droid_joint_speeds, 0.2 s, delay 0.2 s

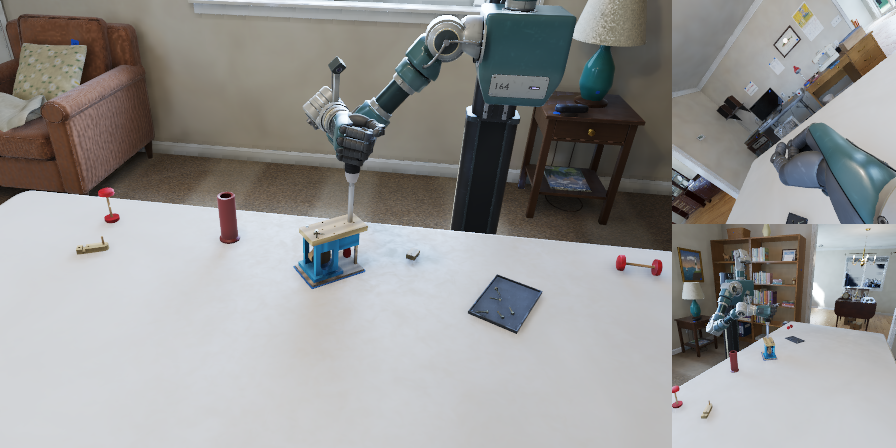R joints 3 38 24 112 91 -51 45, 529 -273 293, 36 93 -11, 93 -35 5, 0, tips 35 65 102, 20 41 65, 5 39 66, -9 33 65, -21 29 64. Torso joints 650. Base. Camera 1442 -235 662, -85 -12 -51, -15 99 1

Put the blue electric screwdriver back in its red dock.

[0.00, 0.00, 0.00, 0.00, 0.00, 0.00, 0.00, 1.00, 0.000, 0.000, 0.000, 0.000, 0.000, 0.000, 0.000, 0.000, 0.000, 0.000, 0.000, 0.000, 0.000, 0.000, 0.000, 0.000, 0.000, 0.000, 0.00]
